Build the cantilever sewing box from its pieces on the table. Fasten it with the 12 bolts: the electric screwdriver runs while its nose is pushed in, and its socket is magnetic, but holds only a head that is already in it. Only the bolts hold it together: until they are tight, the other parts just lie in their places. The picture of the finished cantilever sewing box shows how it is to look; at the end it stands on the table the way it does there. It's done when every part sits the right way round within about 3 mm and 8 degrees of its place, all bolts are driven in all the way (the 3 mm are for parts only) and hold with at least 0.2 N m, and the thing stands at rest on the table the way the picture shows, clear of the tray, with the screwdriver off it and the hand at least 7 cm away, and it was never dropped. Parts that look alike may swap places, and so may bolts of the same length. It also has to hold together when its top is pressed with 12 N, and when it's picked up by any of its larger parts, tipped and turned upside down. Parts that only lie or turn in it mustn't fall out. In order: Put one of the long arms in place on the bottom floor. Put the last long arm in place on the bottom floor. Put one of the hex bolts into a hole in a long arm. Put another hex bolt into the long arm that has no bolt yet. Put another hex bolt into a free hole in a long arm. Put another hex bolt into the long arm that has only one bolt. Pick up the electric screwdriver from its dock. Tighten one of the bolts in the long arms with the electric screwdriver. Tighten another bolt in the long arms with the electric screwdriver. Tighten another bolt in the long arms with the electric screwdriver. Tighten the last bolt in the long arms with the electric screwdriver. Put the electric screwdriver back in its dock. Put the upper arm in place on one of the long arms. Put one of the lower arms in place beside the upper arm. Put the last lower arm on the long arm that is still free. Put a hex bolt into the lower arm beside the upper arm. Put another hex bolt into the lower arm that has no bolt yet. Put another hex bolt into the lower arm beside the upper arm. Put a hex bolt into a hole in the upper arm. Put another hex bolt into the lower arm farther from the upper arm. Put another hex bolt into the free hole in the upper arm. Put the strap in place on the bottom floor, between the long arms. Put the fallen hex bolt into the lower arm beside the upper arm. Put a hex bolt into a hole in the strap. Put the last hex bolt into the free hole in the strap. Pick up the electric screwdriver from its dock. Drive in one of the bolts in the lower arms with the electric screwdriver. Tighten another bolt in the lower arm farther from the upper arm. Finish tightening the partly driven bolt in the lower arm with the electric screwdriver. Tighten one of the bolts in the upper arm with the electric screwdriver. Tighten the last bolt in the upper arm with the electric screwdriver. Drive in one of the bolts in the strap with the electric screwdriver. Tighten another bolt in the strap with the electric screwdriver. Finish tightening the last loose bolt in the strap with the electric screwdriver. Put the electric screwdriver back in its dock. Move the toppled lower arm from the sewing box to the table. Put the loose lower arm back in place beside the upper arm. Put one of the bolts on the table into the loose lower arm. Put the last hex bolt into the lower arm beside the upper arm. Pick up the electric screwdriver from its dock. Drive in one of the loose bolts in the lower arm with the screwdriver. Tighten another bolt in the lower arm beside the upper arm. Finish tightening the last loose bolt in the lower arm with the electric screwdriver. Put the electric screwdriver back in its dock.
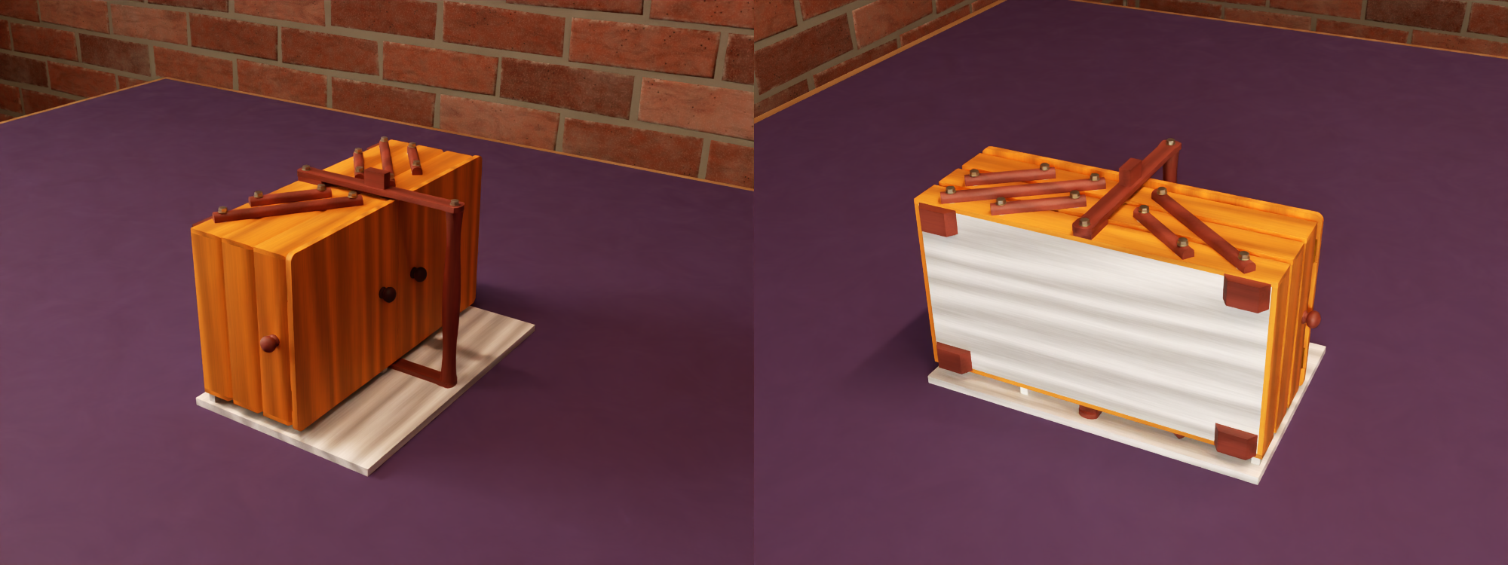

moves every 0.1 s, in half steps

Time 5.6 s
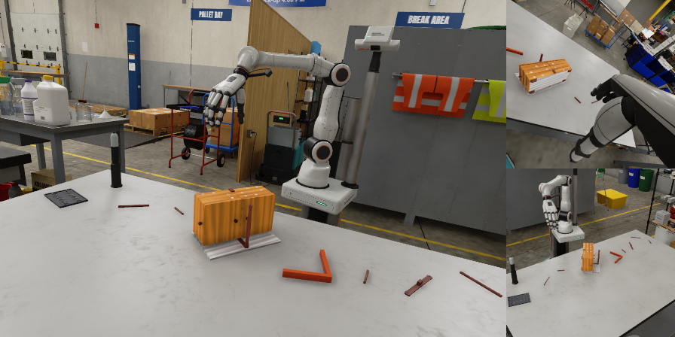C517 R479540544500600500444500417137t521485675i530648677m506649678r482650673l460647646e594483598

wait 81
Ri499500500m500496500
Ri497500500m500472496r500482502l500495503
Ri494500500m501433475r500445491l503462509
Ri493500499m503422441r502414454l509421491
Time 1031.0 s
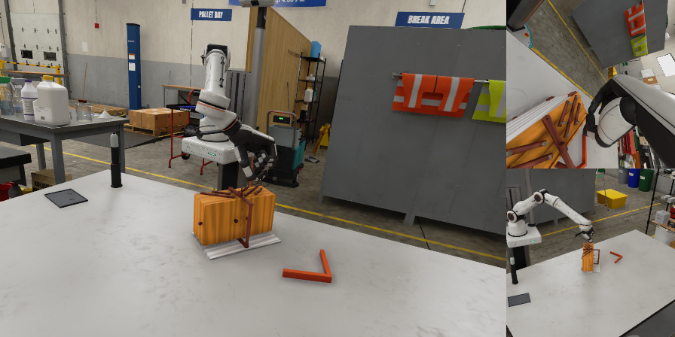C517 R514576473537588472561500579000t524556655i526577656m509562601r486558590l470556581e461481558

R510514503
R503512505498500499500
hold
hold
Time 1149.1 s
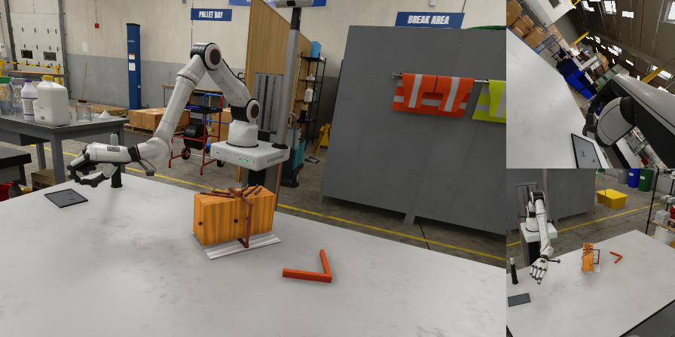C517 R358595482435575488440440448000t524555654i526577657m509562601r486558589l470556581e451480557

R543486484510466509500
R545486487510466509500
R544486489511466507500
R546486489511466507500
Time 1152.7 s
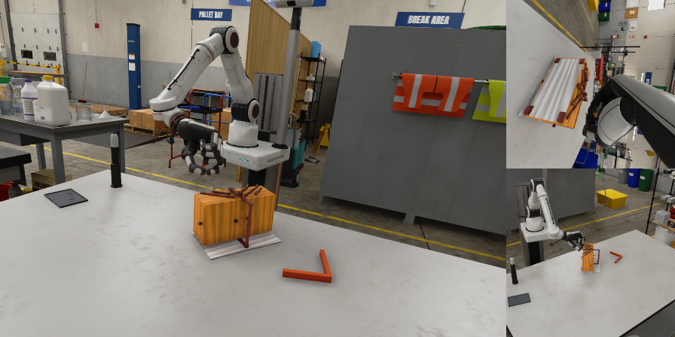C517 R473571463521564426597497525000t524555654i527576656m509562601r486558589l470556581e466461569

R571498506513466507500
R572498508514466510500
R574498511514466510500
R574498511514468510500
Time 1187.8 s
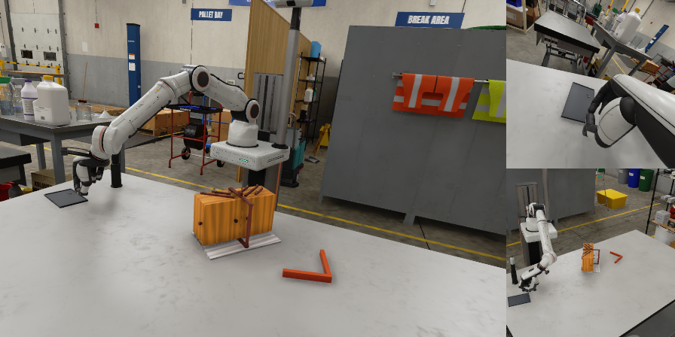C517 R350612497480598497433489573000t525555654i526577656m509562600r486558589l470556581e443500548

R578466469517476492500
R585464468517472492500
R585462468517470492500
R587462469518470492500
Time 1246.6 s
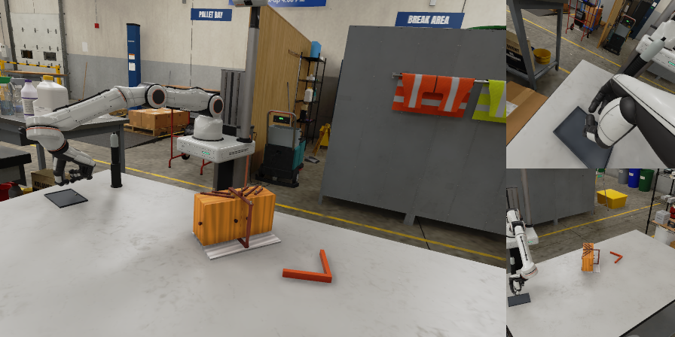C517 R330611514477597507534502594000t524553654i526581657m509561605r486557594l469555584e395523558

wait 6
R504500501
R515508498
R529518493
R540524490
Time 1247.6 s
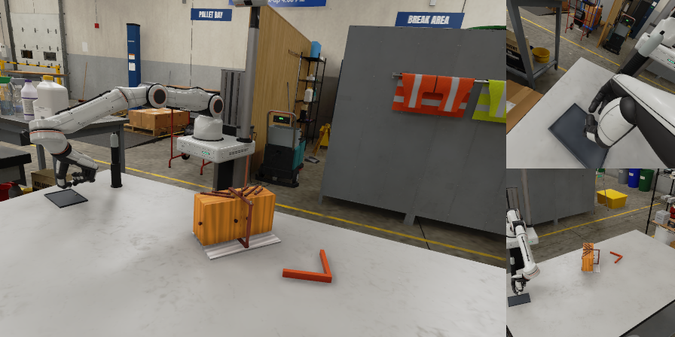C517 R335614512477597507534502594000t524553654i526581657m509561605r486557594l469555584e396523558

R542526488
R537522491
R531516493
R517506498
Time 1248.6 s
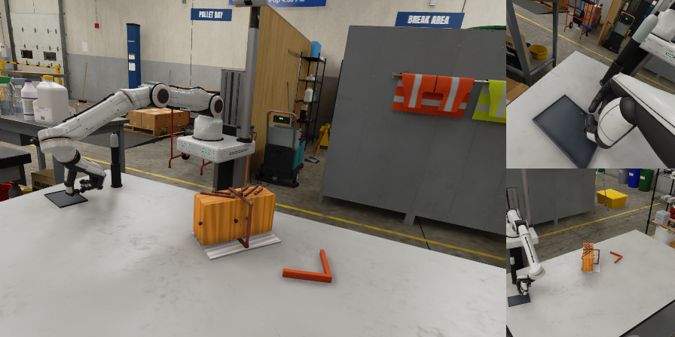C517 R342619510477597507534502594000t524553654i526581657m509561605r486557594l469555584e400522555

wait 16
R497498503498502501500t500503501i500496500
R484496504493510502500t500504501i501495500
R474494506486518505500t500504500i501494499
R471496507483524504500t500500499i500498499
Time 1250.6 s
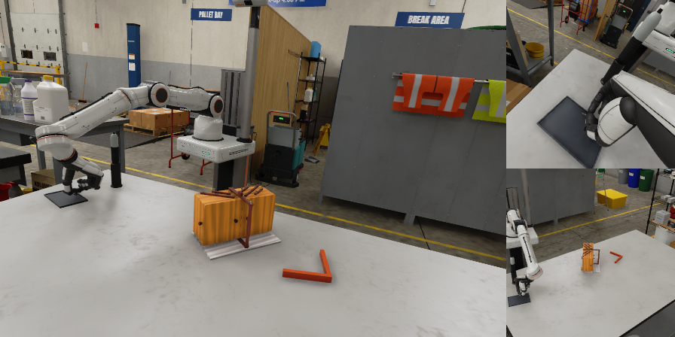C517 R339619510475597504541507591000t524557655i526577657m509561605r486557594l469555584e398520557

R473500508483524504500t500502499i500497499m500500498r500500498l501500499
R478504507484520504500i500498499m500500496r500500496l501501497
R484504504489514503500m500499495r500500496l501501496
R491504502494508500500m500500496r500500496l501501496
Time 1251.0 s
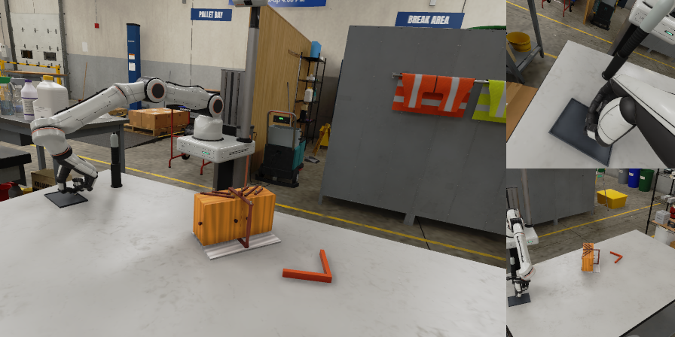C517 R334620511472596498554518582000t524557654i526575657m509561602r486557591l470556581e394517560

R498506501i500498499m500500496r500501496l500501497
R502502501
R502498499m499501498r500501498
R505498497
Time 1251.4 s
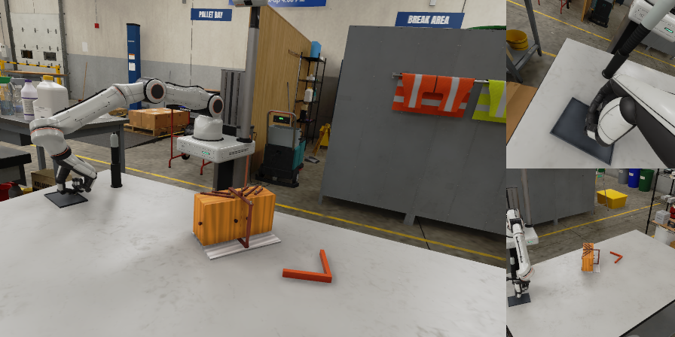C517 R334621511473596497555518581000t524557654i526575657m509562598r486558587l470557579e394518560

R507498498m500501499
R509498498m500500499
R509498496
R507498496
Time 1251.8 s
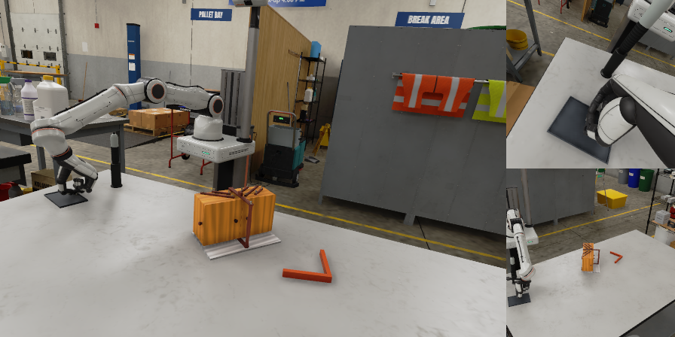C517 R335621510473596497555518581000t524557654i526575657m509562597r486558587l470557578e394518560

R507496498502498501500
R507490498511490497500t500500499i500501500m500500503r500500502l501499502
R511486497520484493500t500497500i499504500m500498505r500500503l500500502
R519490497523484491500t500496500i499505500m500498506l500500504
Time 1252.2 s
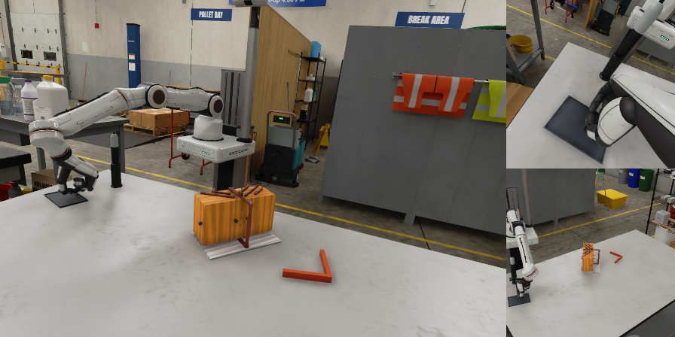C517 R336619509475597501551513585000t524557654i526576657m509562598r486558588l470557579e396526558

R529498499518488494500m500499505r500500503l500500502
R531502502r500500503l500500502
R526502503504498501500i500501500m500501502r500500503l500499502
R518500503r500499502
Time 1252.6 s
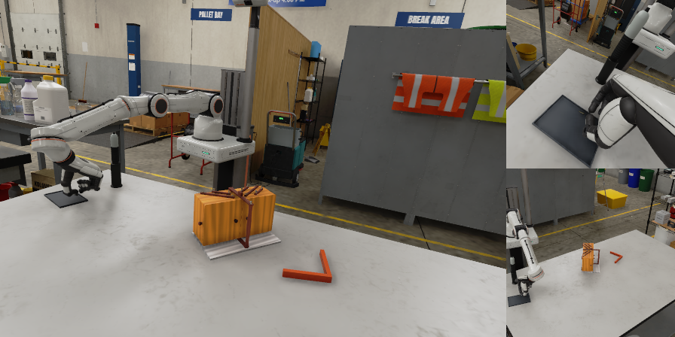C517 R342619508477597509545502589000t524553654i526580657m509561604r486558592l469556583e399531555

Rr500499502l501499501
Rl501500501
Rl501500501
hold
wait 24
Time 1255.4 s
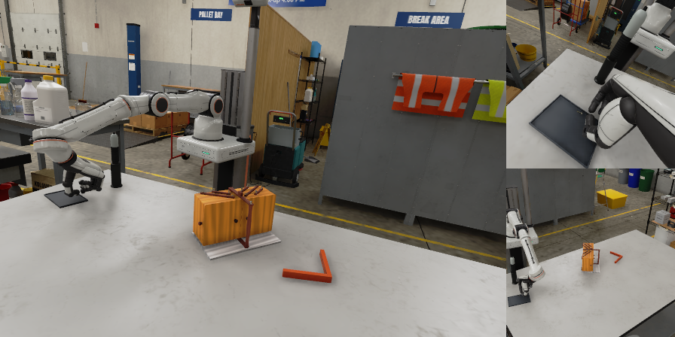C517 R343619508477597509545502589000t524553654i526581657m509561605r486557594l470556585e399531555

R499492502
R499478502
R499460502
R501448502
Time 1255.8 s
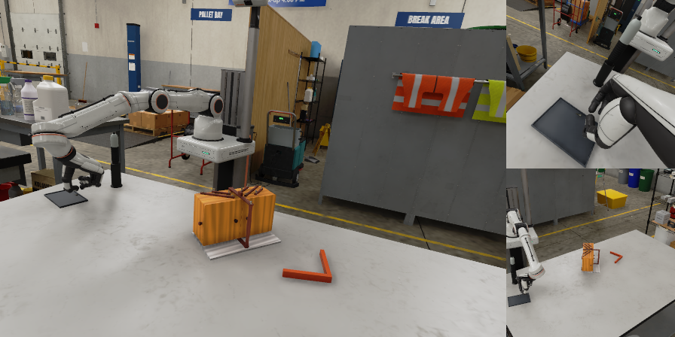C517 R343613508477597509545502589000t524553654i526581657m509561605r486557594l470556585e399527555

R501438502502502499500
R501426504
R501422504
R500420506
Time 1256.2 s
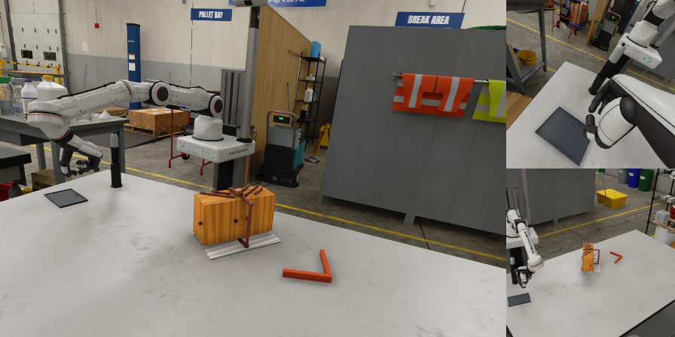C517 R343597508478597510545501589000t524553654i526581657m509561605r486557594l470556585e399520556

R500430506
R500438506500500500500
R503446505
R505456505
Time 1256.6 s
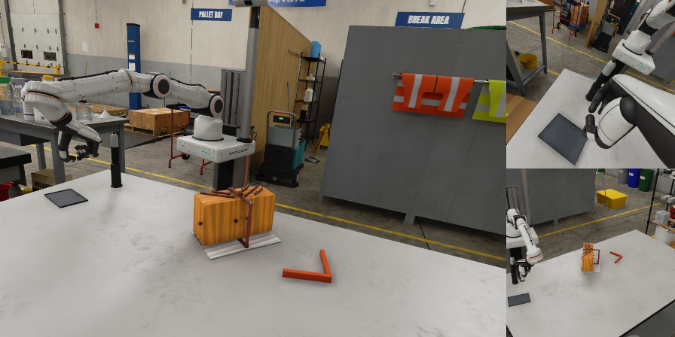C517 R343585508478597509545502589000t524553654i526581657m509561605r486557594l470556585e400512557

R503470505
R503486505
hold
R501500504
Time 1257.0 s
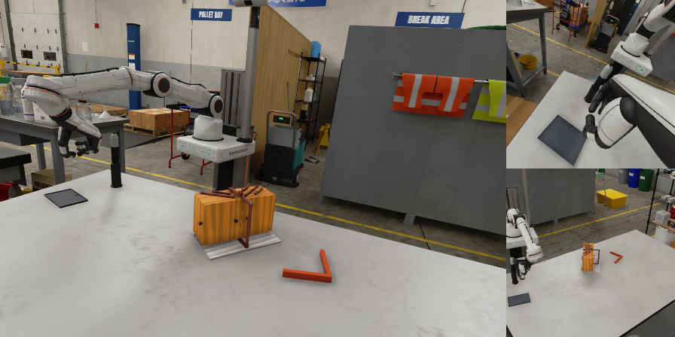C517 R343582508478597510545501589000t524553654i526581657m509561605r486557594l470556585e400511558

hold
hold
hold
B502500500
B509502500
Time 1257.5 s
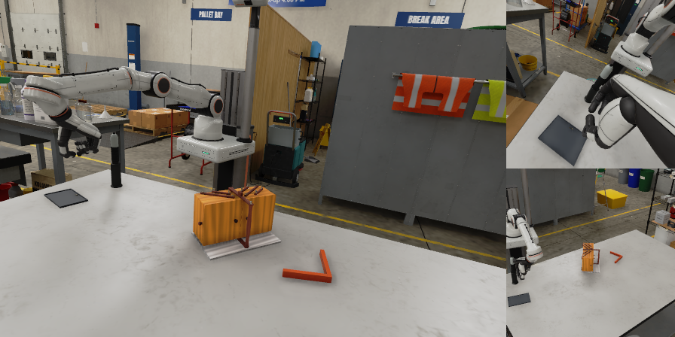C517 R343581508478597510545501589000t524553654i526581657m509561605r486557594l470556585e400511557

B518504500
B520505500
hold
hold
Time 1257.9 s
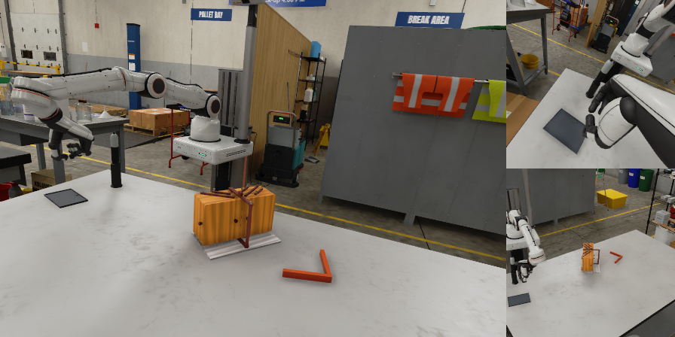C517 R340582501478597510545501589000t524553654i526581657m509561605r486557594l470556585e398512551

R504492509498500501500
hold
hold
hold
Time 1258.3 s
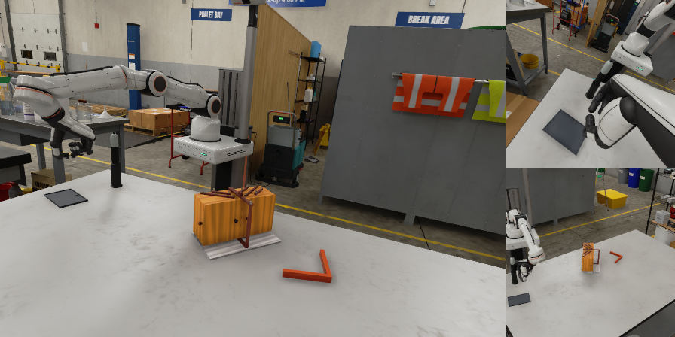C517 R341582502478597509545502589000t524553654i526581657m509561605r486557594l470556585e398510552

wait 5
R501500502
R501508502
R501520502e500526500
R501536504e500542500
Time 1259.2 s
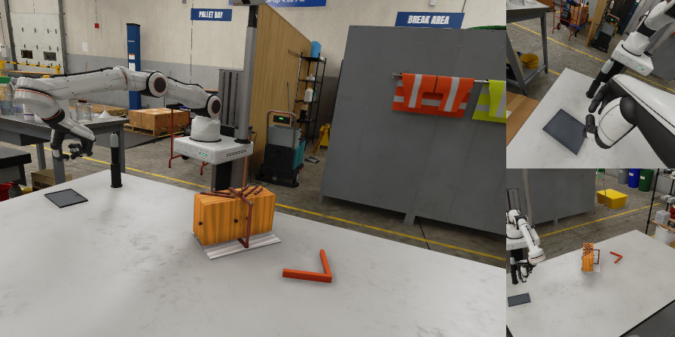C517 R341583502478597509545502589000t524553654i526581657m509561605r486557594l470556585e398512551

R501548504e500552500
R501552502e500560500
R501558502e500566500
R501562504e501568502
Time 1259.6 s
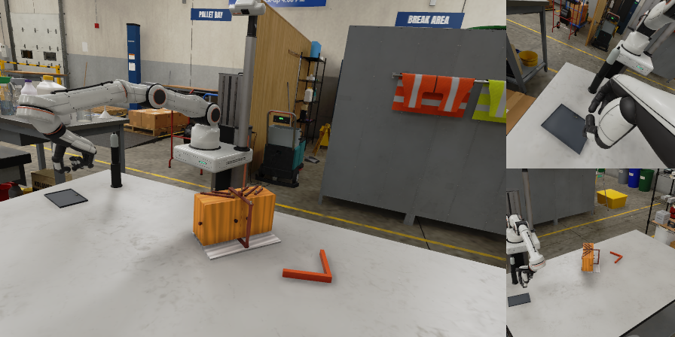C517 R341594502478597510545501589000t524553654i526581657m509561605r486557594l470556585e398524551

R501560504e501568502
R501552502e503564505
R501544502e505556505
R501534504e504546507
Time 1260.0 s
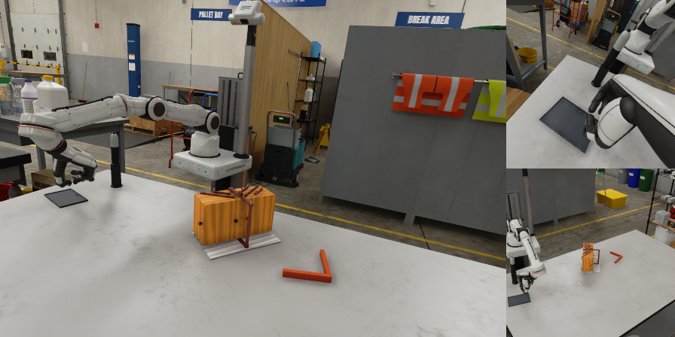C517 R341608502478597510545501589000t524553654i526581657m509561605r486557594l470556585e398536551

R501518504e504530507
Re503516505
hold
hold
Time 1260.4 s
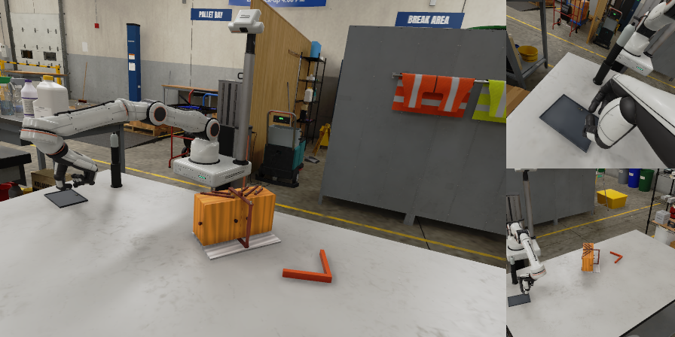C517 R341611502478597509545502589000t524553654i526581657m509561605r486557594l470556585e398539552

hold
hold
hold
hold
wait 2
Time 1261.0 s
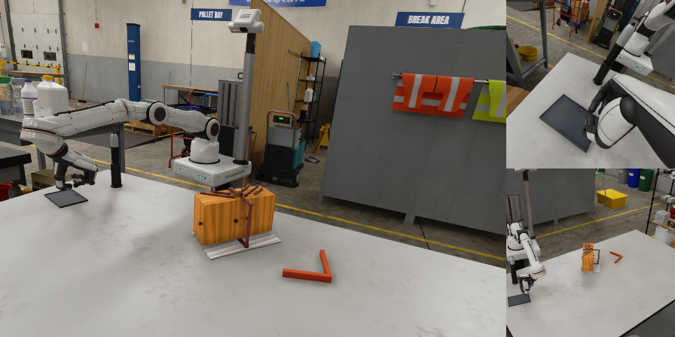C517 R341611502478597509545502589000t524553654i526581657m509561605r486557594l470556585e398539552

R503500505
R503510511
R505518520500502500500
R508524525
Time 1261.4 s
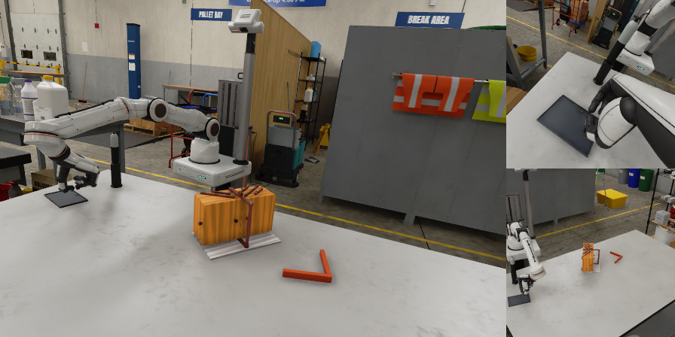C517 R341614505478597510546502589000t524553654i526581657m509561605r486557594l470556585e398536553

R508524527
R508524525
R508518518
R506508510
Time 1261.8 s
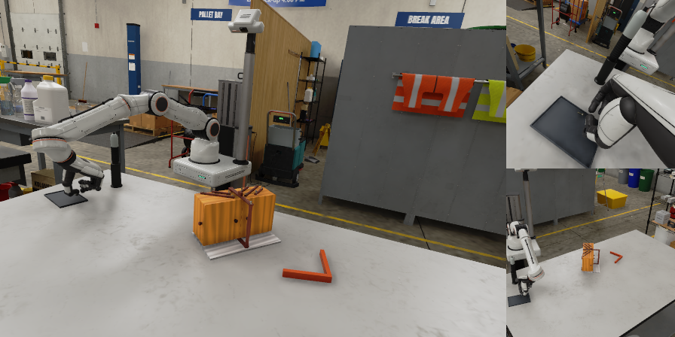C517 R343619509477597510546502589000t524553654i526581657m509561605r486557594l470556585e399530555

hold
R501498502500502500500
hold
R499498502
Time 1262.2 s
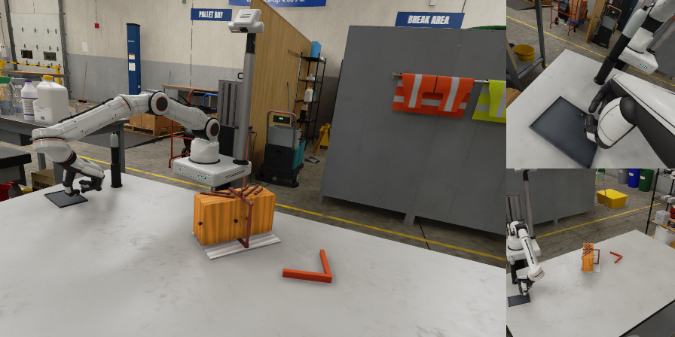C517 R343619509477597510547502588000t524553654i526581657m509561605r486557594l470556585e399529555

hold
hold
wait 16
Rt500501500i500498500
R490498506503502503500t500505500i500495500
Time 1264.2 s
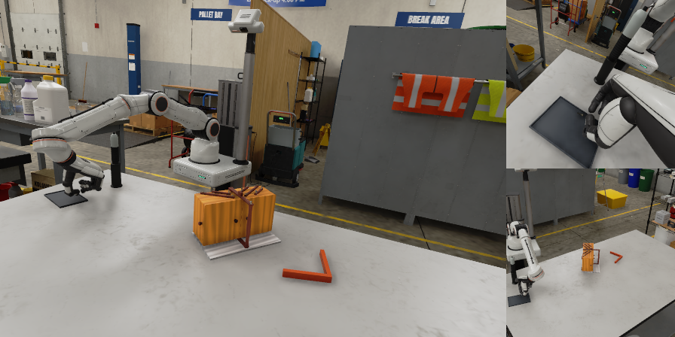C517 R343619509477597510547502588000t524553654i526580657m509561605r486557594l470556585e399530555

R475498510510504509500
R470504511513506514500t500504500i500495500
R475508508512508516500t500499500i500499499
R484510506508506510500t501501499i501497498m499501498r500500497l500500498
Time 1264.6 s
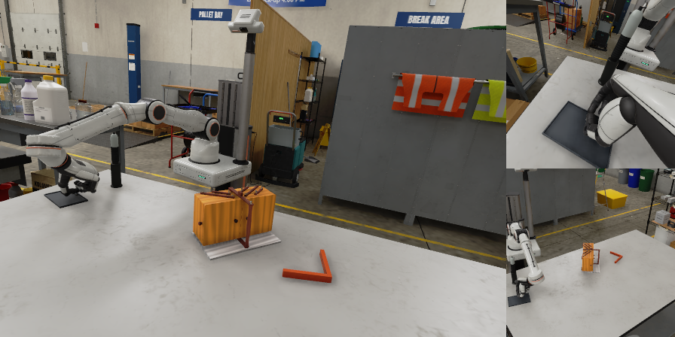C517 R337620511470593520551498586000t524557655i526576657m509561605r486557594l470556585e397538553

R493510504t501502499m500500496r500500496l500500496
R499504504m500500495r500500496
R502500501m500500496r500500496l501501496
R504498499m500500496r500501497l500501497
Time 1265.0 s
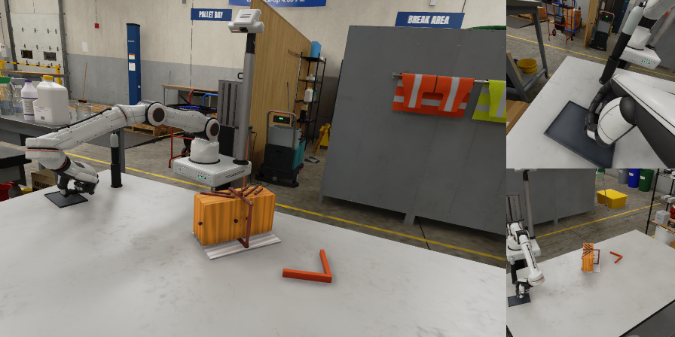C517 R336621511469593520551498586000t525557654i527575656m509562599r486557589l470556580e397540552

R507500498m500501497r499501497
R509498498
R509498498
R509498498r500501499
